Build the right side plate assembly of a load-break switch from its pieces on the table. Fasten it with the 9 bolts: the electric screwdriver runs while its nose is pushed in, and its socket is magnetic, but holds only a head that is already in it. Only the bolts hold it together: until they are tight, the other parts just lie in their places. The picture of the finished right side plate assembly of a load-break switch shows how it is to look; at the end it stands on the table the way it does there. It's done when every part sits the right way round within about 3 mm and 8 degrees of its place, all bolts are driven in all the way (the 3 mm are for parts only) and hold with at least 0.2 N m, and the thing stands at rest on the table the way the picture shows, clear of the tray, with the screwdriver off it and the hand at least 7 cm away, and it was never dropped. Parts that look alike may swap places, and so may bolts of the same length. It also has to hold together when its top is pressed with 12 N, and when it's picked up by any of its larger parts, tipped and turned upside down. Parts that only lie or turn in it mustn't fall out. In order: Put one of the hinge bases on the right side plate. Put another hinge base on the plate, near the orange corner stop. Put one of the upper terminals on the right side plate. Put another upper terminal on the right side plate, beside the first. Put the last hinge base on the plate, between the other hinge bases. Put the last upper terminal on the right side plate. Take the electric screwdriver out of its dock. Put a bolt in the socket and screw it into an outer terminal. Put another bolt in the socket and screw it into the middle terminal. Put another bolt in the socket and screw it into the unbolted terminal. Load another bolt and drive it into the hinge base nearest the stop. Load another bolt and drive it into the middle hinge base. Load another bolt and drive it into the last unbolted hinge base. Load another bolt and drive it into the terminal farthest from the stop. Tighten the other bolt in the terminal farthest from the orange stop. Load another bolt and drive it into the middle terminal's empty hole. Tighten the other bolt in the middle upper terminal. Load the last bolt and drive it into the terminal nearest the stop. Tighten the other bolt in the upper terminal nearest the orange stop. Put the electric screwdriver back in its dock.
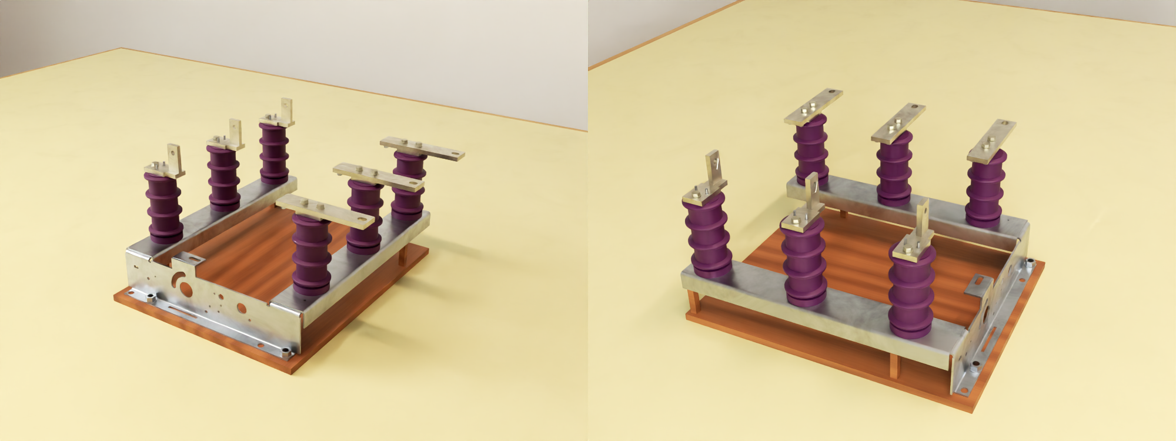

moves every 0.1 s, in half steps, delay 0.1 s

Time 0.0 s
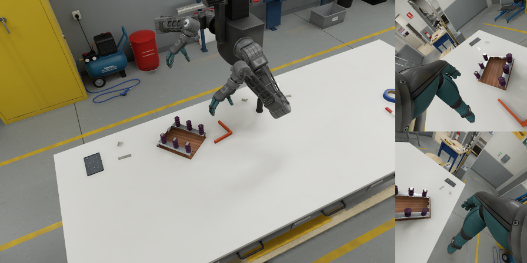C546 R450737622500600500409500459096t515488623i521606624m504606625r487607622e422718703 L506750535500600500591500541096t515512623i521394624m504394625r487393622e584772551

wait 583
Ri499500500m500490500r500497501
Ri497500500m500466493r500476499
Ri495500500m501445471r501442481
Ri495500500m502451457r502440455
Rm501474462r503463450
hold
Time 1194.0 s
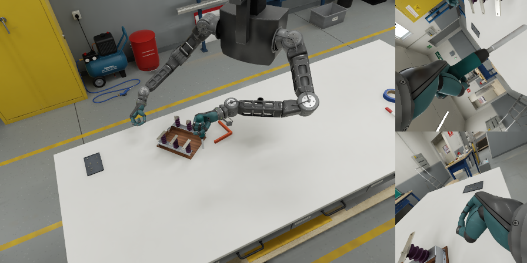C546 R387807568543550424411508455000t518539606i519550607m507543570r490540562e448761679 L476749489459506409591495459000t536438603i520465571m505466571r491469565e606740518

R478498553500508500500 B500500524
R480498552500508500500 Lr500489490 B499500524
R485502555500510500500e510490539 B499499524
R481502558500510500500 B499499525
R477498557500510500500 B499499525
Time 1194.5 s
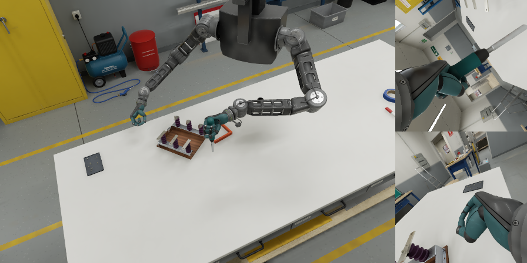C546 R387808568543550425411508455000t518539606i519550607m507543570r490540562e446759680 L489749483468507406594495467000t536438603i520465571m505466571r491469565e616740524

R482500554500510500500 Li501492485 B500499525
R482502554500510500500 Lr499489491 B500499525
R480498554500510500500 Lm501490485 B499499525
R481500556500510500500 B499499525
R481502558500510498500e518494533 B499499526
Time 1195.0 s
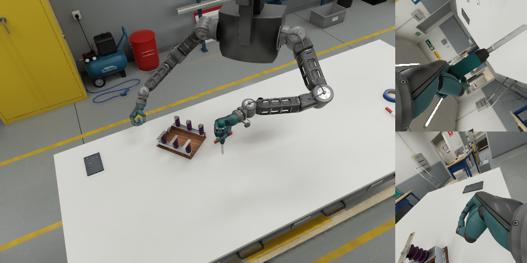C546 R386807568543550425411508455000t518539606i519550607m507543570r490540562e445757679 L503749478477506403597495477000t536438603i520465571m506466571r491469565e626740531

R480500554500510500500 B499499526
R480498554500510500500 B499499525
R479500557500510500500 B499500525
R481502556500510500500 Lr498489490 B499500525
R482500554498510500500e519494528 Lm500490484 B500499525
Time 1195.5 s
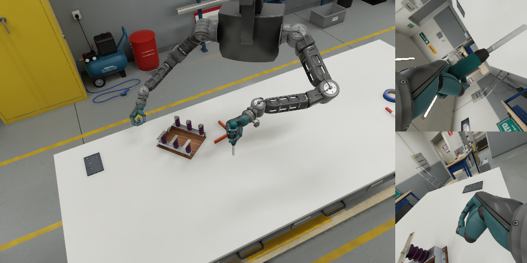C546 R386807568543550425411508455000t518539606i519550607m507543570r490540562e446756678 L518749474486507401599495486000t536438603i520465571m506466571r491469565e635740540

R480498552498510500500 B500499525
R478498555500510500500 B499499524
R483502556500508500500 Lr499489491 B499499524
R480502554500508500500 B499500524
R479500550500510500500 B499500524
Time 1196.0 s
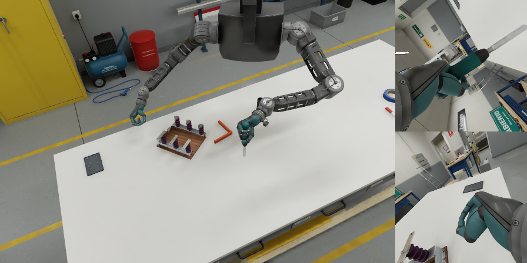C546 R386807568543550425411508455000t518539606i519550607m507543570r490540562e447754676 L533749472496507400600495495000t536438603i519465571m506466570r491469565e643740548

R482500552500510500500 B499499524
R482500552500510500500 B499499523
R481500550500508500500 B499500523
R483500549500508500500 Lm500489485 B499500522
R483500547500508500500 B499499522
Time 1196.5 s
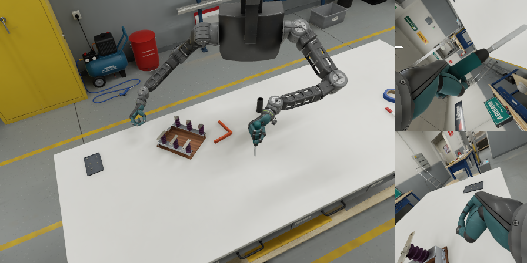C546 R387807567543550425411508455000t518539606i519550607m507543570r490540562e449754674 L547749472505507400600495504000t536438603i519465571m506466570r491469565e650740557

R481500548500510500500e515492521 B499499522
R480498546500510500500 B499500521
R485500547500508500500 B500500520
R486502545500508500500 B500499520
R481500542500508500500 B499500520
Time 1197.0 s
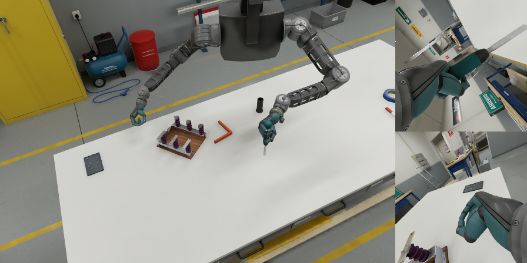C546 R387808567543550425411508455000t518539606i519550607m507543570r490540562e451753672 L560749472513507401599495512000t536438603i519465571m506466571r491469565e655740566

R483500541500506500500 B499500520
R488502542500506498500 B499499519
R485498539500508500500 Lr500489491 B499500518
R483498539500508500500 B499500517
R489502538500506500500 B500499517
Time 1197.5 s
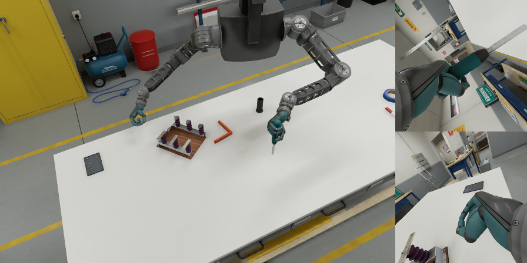C546 R386807567543550425411508455000t518539606i519550607m507543570r490540562e453753669 L571749474520506402598495520000t536438603i520465571m506466571r491469565e660740574

R485500532500506500500 Lr499489491 B500500516
R485500532500506500500e508494515 B499500515
R490502533500506500500 B499500515
R487498532500506500500 B499500514
R489500530500506500500 B500500513
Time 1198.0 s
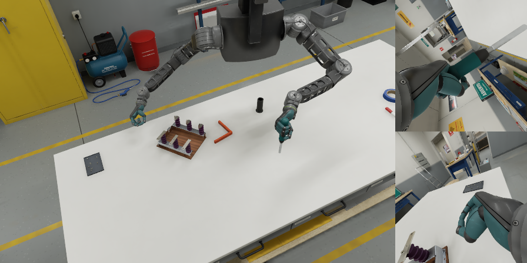C546 R386807567543550425411508455000t518539606i519550607m507543570r490540562e454752667 L581749476526507404597495525000t536438603i520465571m506466571r491469565e663740581

R490500525500506500500 B500500513
R490500525500504500500 B500500512
R490500525500504500500 B499500511
R491500523500504500500 Li502491485m499489486 B499500510
R493500520500504500500 B500499510
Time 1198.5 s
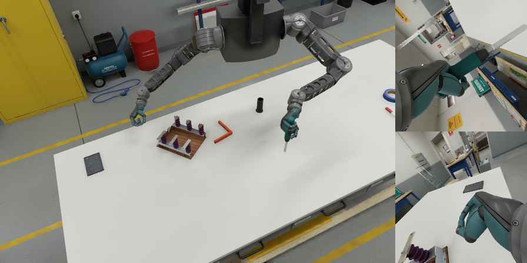C546 R387807567543550425411508455000t518539606i519550607m507543570r490540562e455752665 L588749477530506405595495530000t536438603i520465571m506466571r491469565e666740587

R492500518 B500499509
R492498516500502500500 B500500508
R496500517500504500500 Lr498489491 B500501507
R496502516 Lm500490485 B500500507
R496500509 B500499506
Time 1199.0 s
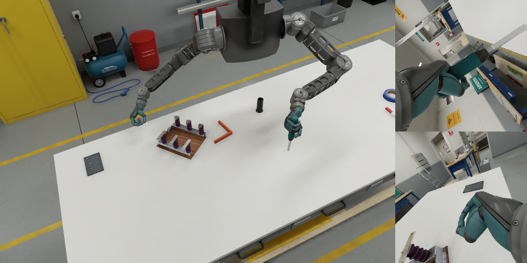C546 R387807567543550425411508455000t518539606i519550607m507543570r490540562e456751664 L593749479533506406594495533000t536438603i520465571m505466571r491469565e667740591

R493496506500502500500 B499500505
R496500509 B499501504
R500504510 B500500503
Lm501490485
R496498499 Lr499489490 B500500501
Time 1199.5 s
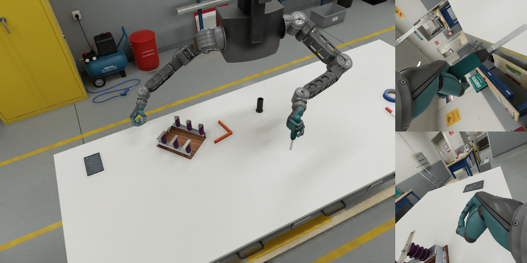C546 R387808567543550425411508454000t518539606i519550607m507543570r490540562e456751663 L595749480535506406594495534000t536438603i520465571m505466571r491469565e668740593

R499500502500502500500
hold
hold
hold
Lr500489491
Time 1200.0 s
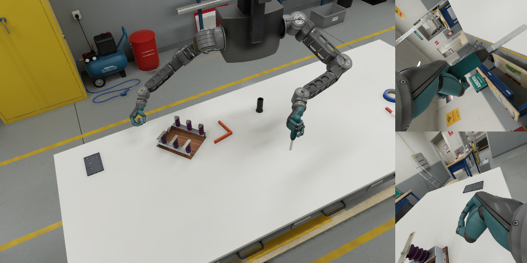C546 R386807567543550425411508455000t518539606i519550607m507543570r490540562e456751663 L595749479535506406594495535000t536438603i520465571m506466571r491469565e668740593

R502500500
hold
hold
Lm500490485
hold
Lr499489491
hold
Li501491485
Lm499490485r498489490
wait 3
